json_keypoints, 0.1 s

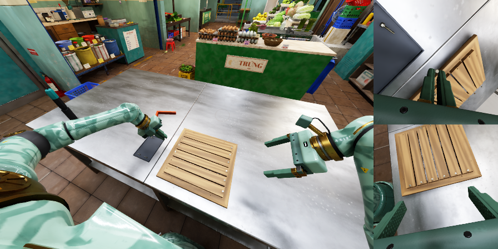R 460 -136 192, 1 59 -81, 100 -3 -1, 110. L 486 299 59, 27 -50 -83, 54 -63 56, 6. Base. Head 23 46. Camera 162 32 562, 64 27 -72, 39 -92 0
{"right": {"points": [459.0, -206.8, 289.5, 395.6, -134.4, 192.7, 525.2, -138.2, 191.9]}, "left": {"points": [454.5, 359.0, 157.6, 493.5, 290.9, 65.8, 479.2, 307.4, 51.3]}, "base": [0.0, 0.0, 0.000], "head": [0.404, 0.796]}

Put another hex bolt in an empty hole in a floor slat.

{"right": {"points": [459.2, -207.0, 289.3, 395.8, -134.6, 192.6, 525.4, -138.4, 191.8]}, "left": {"points": [456.4, 322.1, 164.5, 500.7, 266.4, 67.3, 494.2, 282.5, 57.2]}, "base": [0.0, -0.1, 0.000], "head": [0.406, 0.795]}
